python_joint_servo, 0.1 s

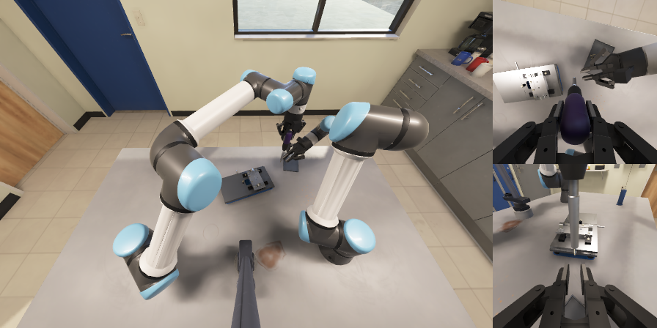R joints -16 26 103 72 51 23, 515 -252 872, -46 78 -42, 87 50 -2, 17. L joints 45 38 46 84 90 56, 491 -209 1067, 0 0 -100, 19 -98 0, 34. Camera -86 -1 1616, 60 -1 -80, -1 -100 0
right.servo_j([-0.278, 0.461, 1.792, 1.262, 0.893, 0.403])
right.gripper.move(0.017)
left.servo_j([0.793, 0.657, 0.796, 1.463, 1.571, 0.981])
left.gripper.move(0.034)

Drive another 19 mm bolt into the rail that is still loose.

right.servo_j([-0.249, 0.361, 1.857, 1.559, 1.004, 0.619])
right.gripper.move(0.013)
left.servo_j([0.790, 0.593, 0.901, 1.505, 1.571, 0.960])
left.gripper.move(0.025)
